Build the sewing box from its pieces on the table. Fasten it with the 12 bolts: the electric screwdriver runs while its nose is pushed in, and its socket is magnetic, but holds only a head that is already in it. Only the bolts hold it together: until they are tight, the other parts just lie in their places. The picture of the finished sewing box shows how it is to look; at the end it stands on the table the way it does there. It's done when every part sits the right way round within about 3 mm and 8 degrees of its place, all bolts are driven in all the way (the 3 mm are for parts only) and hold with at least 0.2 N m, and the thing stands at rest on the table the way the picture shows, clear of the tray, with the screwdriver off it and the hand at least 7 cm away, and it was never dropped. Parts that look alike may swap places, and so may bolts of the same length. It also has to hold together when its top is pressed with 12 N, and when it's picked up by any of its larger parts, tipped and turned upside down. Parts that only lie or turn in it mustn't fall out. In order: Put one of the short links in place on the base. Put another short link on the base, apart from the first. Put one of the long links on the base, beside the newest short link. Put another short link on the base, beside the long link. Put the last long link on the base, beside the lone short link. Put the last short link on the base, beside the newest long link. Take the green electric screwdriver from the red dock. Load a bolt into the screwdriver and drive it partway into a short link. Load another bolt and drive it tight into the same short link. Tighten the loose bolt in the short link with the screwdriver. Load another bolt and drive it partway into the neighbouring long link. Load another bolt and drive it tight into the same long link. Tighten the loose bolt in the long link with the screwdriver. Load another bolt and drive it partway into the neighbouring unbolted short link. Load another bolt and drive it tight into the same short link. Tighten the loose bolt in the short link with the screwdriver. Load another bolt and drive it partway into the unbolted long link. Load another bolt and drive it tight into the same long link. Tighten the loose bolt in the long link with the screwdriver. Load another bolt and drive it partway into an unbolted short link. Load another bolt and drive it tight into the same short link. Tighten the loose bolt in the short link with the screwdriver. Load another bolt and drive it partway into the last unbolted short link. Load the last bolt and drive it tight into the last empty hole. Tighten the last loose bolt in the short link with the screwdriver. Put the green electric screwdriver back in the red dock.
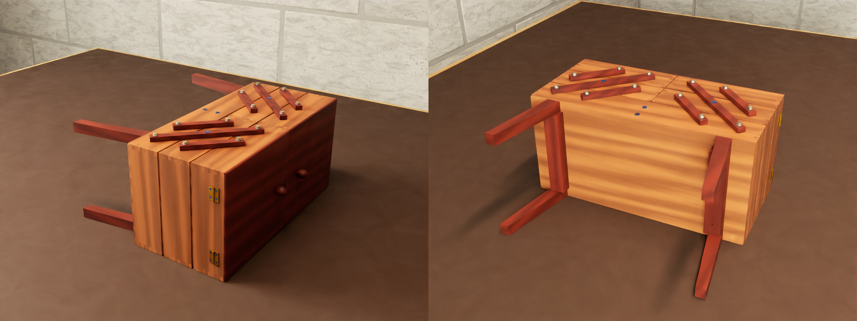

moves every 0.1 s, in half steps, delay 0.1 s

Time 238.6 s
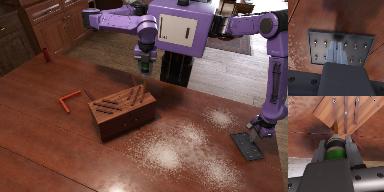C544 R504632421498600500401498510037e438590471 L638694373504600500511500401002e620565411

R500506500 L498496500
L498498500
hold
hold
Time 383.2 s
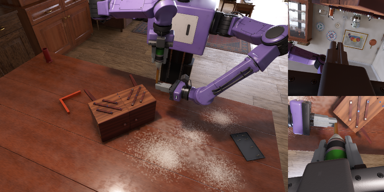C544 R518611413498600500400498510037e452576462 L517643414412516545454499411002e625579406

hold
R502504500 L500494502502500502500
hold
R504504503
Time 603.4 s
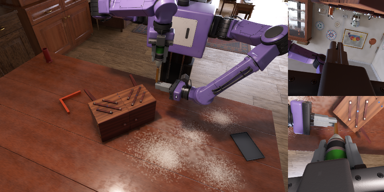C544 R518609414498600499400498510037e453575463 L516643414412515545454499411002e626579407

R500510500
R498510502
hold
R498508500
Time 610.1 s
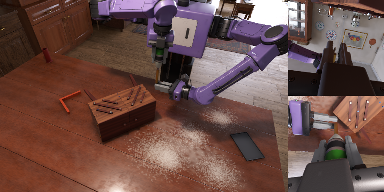C544 R518611414498600499400498510037e452576463 L516643414412515545454499411014e626579407

R498488500 L524496490
R485486495 L537490484493502495500
R468490488 L548486482484502489500
R445496480e476514512 L565484475471504481500
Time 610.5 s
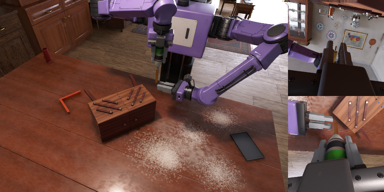C544 R516609413497600499400498509037e452575464 L521642412413518545454498411014e629576409

R425502475 L583484468462506473500
R408508468 L602486461453510465500
R397514464 L620488454446514460500
R391516461e466534520 L631488450443516455500
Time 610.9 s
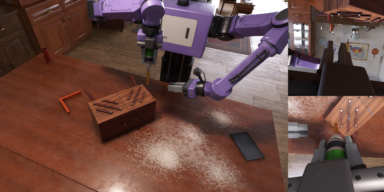C544 R505610408498600499400498510037e448578465 L533640407418538542450488414014e633566415

R388518458 L635488447441520453500e494390590
R387520460 L636486441444522452500
R385520460 L635486436444526452500
R383522459e480532511 L637486435448528450500
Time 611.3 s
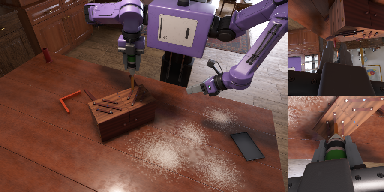C544 R488613402498600499400498510037e443583468 L554638400435568533438476426014e634549428

R383524459502500500500 L639486437450530449500
R387524460 L644488444452530447500
R389526460 L647488451455532445500
R399524462e501530494 L642490456458532448500
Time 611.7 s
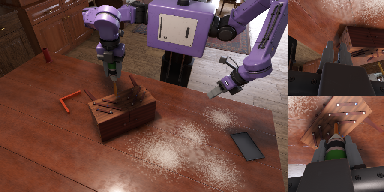C544 R469617395498600501400498510037e440588470 L576637391461590520421478443014e629538439

R409524466 L633490460462530449500e457470547
R424524472 L614492463469528454500
R437522477 L595496466476524461500
R454516482 L572498472483518471500
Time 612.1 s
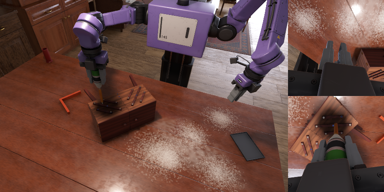C544 R454622389498600501400498510037e441593468 L598636384490599504408493461014e622532447

R470514489 L550504480488512478500
R485508493 L530504489
hold
hold
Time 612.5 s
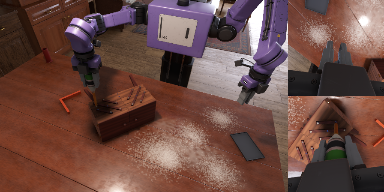C544 R450624387498600501400498510037e441595467 L605637382500600499406500467014e619531448

hold
hold
L500500500
hold
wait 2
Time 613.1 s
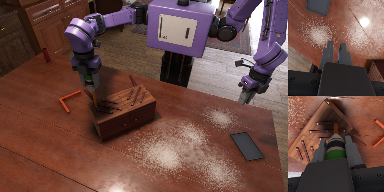C544 R450624387498600500400498510037e441595467 L605637382500600499406500467014e619531448

hold
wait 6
R502500502
R503504505
R505510509
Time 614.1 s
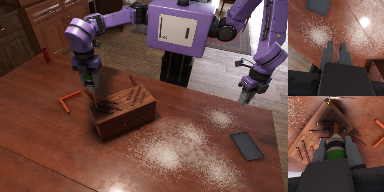C544 R450625387498600500400498510037e441595468 L605637382500600499406500467014e619531448

R505516507
R503518507
R502516502
R502512502
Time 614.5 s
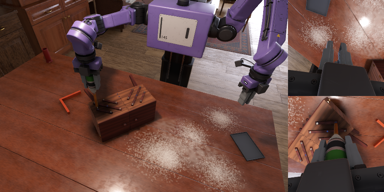C544 R450628388498600500400498510037e440596469 L605637382500600499406500467014e619531448

hold
hold
R500500500
R500502500
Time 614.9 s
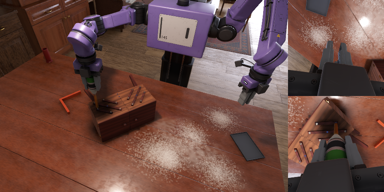C544 R450629388498600500400498510037e440597469 L605637382500600499406500467014e619531448

R500504500
hold
hold
hold
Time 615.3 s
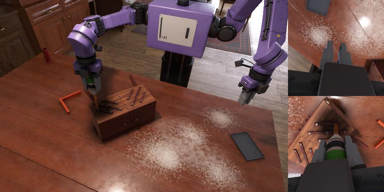C544 R450629388498600500400498510037e440597469 L605637382500600499406500467014e619531448

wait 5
R502500500
R502504500
R502506500
R500506502
R500504502
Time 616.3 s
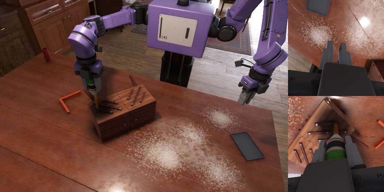C544 R450630388498600500400498510037e440598469 L605637382500600499406500467014e619531448

R499502504
hold
R498500502
R498500500
